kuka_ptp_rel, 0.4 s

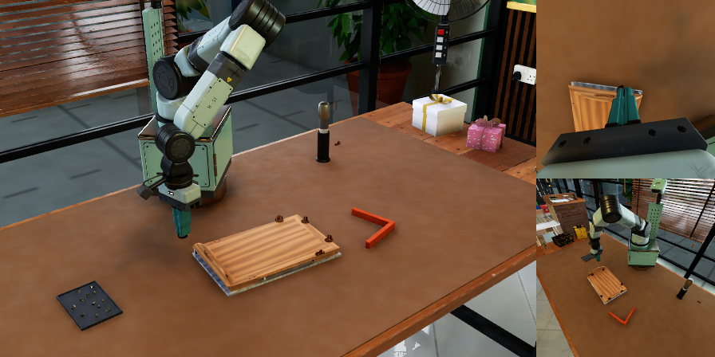R joints 33 56 -54 127 -104 -44 -21, 84 -395 117, 0 0 -100, -85 53 0, 1. Camera 485 -1601 875, -14 88 -45, 99 15 -2

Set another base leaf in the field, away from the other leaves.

PTP_REL {A1 -13.34, A2 -1.47, A3 2.52, A4 5.83, A5 5.48, A6 3.85, A7 19.94}
GRIP(0.0)
